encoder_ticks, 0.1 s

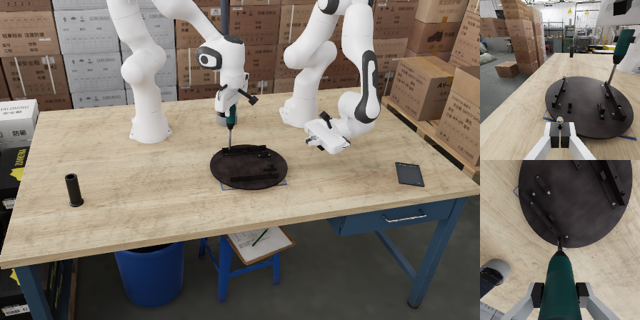R joints 60 -18 -8 157 -4 41 6, 297 -58 217, 0 0 -100, 75 -67 0, 36. L joints -12 19 5 148 90 80 14, 460 215 139, 16 -98 -15, -99 -16 0, 2. Camera 1710 -426 961, -80 23 -56, 26 97 4
2728,1846,1953,3830,2006,2517,2119,36,1911,2259,2107,3729,3070,2955,2204,2

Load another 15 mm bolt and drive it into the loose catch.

2726,1847,1954,3835,2001,2509,2122,27,1911,2259,2107,3729,3070,2955,2204,0
